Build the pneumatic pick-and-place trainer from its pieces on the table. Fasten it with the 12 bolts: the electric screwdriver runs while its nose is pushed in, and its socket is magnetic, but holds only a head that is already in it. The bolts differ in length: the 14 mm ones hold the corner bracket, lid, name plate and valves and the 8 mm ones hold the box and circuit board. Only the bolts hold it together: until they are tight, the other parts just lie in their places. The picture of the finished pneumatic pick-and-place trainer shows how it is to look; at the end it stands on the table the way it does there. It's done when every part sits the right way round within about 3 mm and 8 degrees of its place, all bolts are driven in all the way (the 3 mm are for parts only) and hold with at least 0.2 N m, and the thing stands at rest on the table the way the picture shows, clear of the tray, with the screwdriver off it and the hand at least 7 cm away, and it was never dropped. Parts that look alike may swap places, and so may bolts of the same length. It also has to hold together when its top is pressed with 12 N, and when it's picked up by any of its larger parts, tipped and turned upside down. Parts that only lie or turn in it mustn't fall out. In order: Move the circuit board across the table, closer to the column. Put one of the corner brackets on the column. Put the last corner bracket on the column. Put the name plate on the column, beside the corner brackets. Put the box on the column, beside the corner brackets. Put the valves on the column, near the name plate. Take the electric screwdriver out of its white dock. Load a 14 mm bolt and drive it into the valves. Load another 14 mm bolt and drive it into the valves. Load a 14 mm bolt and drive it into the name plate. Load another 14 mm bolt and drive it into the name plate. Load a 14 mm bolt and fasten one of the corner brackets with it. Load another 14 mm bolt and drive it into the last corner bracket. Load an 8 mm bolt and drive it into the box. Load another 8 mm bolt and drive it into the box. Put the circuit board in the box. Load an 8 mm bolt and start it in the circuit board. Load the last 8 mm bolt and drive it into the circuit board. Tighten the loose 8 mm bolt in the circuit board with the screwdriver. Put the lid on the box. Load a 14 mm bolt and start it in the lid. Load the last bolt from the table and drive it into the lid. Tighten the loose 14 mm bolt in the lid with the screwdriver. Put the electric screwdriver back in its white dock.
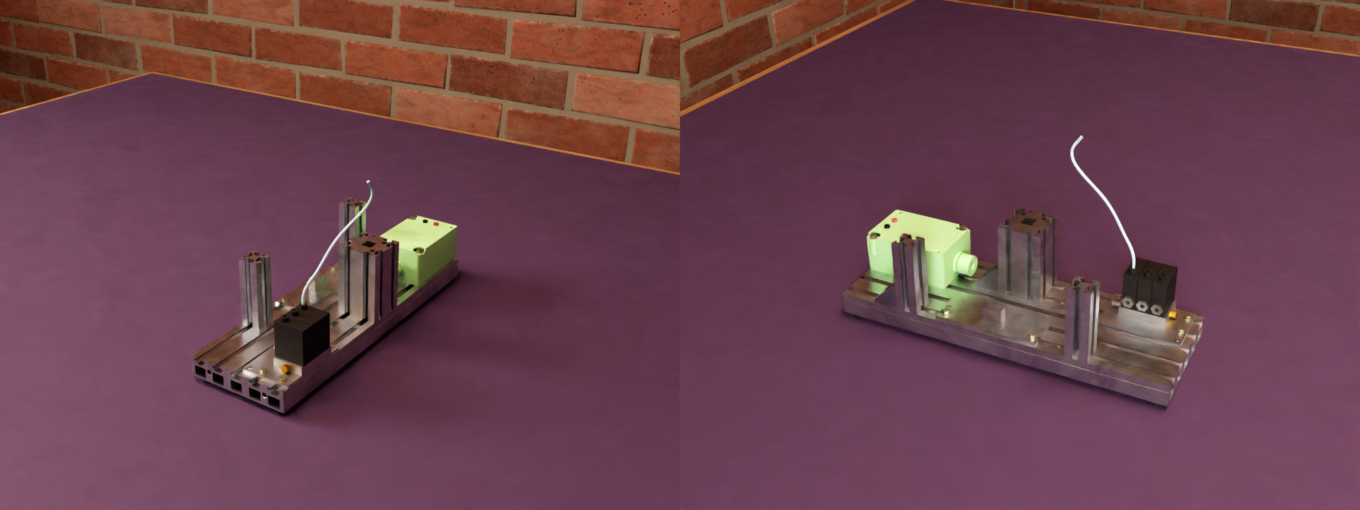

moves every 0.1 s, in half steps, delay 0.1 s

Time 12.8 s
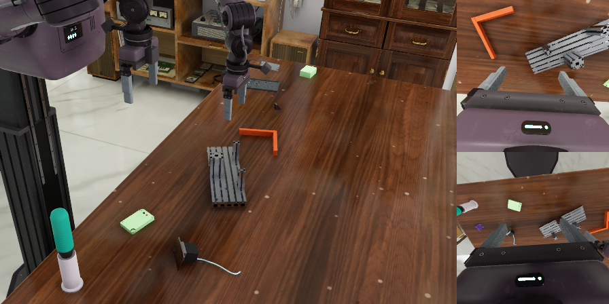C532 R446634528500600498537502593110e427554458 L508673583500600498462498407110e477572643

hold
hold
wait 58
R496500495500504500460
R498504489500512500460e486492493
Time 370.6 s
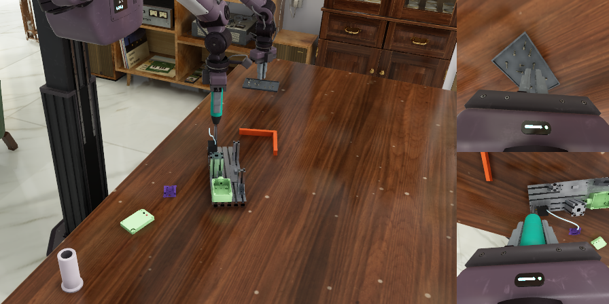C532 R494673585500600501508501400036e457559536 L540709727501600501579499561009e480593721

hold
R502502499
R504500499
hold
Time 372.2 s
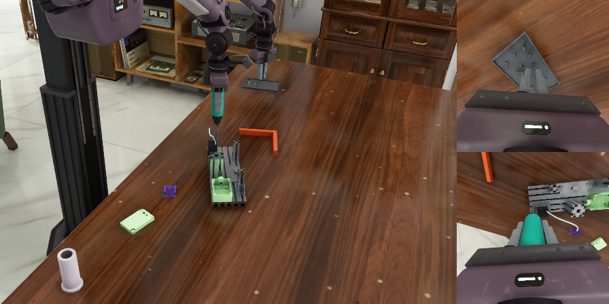C532 R495673585500600501508501400036e456559536 L540709727501600501579499561009e480593721

R498500504
R495496504
R493494504
R490496501
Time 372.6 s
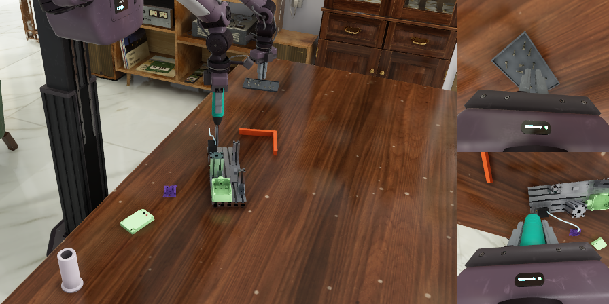C532 R495674585500600500508500400036e457560537 L541709727501600501579499561009e480593721

R492498497502500499500
R496498495
R498496494
R499496493
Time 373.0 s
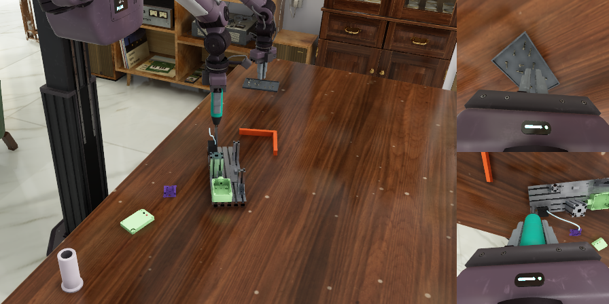C532 R494674585501600501508501400036e456560536 L541709727501600501579499561009e480593721

R503496495
R500496500
R497498503
hold
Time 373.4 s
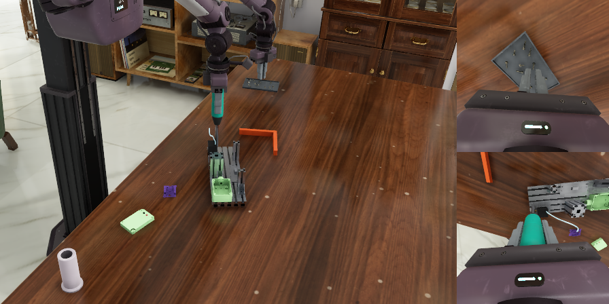C532 R495674585501600501508501400036e456560536 L541709727501600501579499561009e480593721

R497498500
hold
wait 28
R497498500
R497504500
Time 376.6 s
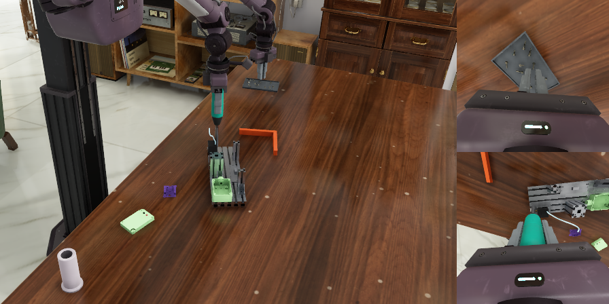C532 R495674585501600501508501400036e457560536 L541709727501600501579499561009e480593721

R497508500
R497506500
R496506498
R496506498
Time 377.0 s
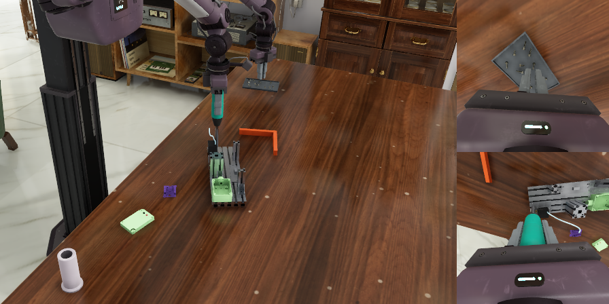C532 R495675585501600501508500400036e457561537 L540709727501600501579499561009e480593721

R496506495
R497506497
R497506497
R499506498
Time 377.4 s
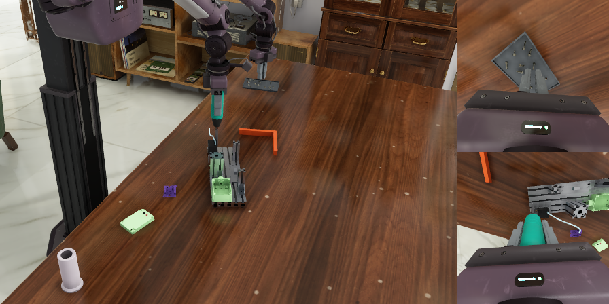C532 R495676585501600501508501400036e457561536 L540709727501600501579499561009e480593721

R499508498
hold
R496506498
R496506498
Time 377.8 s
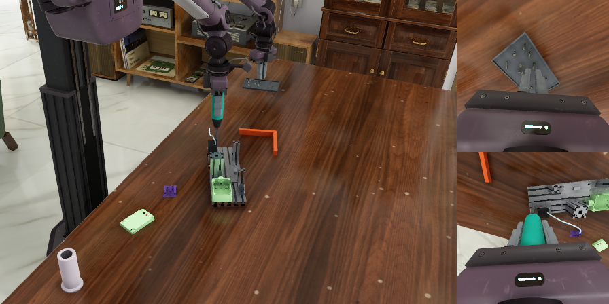C532 R495676585501600501508501400036e457561537 L540709727501600501579499561009e480593721

hold
hold
R497508497
hold
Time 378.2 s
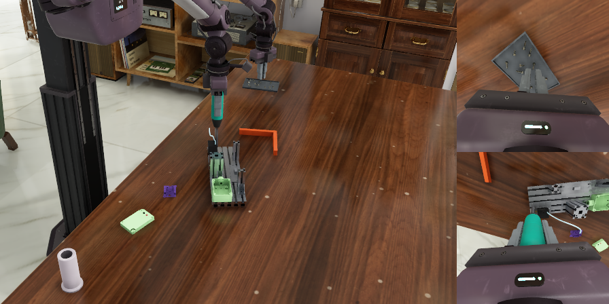C532 R495676585501600501508501400036e457561537 L540709727501600501579499561009e480593721

hold
hold
hold
R497508500
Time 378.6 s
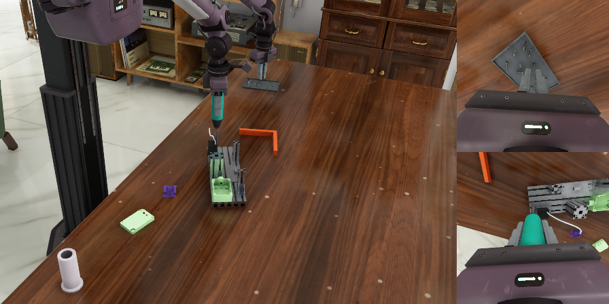C532 R495676585501600501508501400036e457562536 L540709727501600501579499561009e480593721

hold
hold
hold
hold
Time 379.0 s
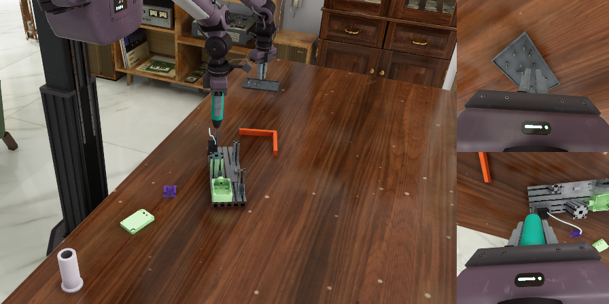C532 R495676585501600501508501400036e457562537 L540709727501600501579499561009e480593721

hold
hold
hold
hold
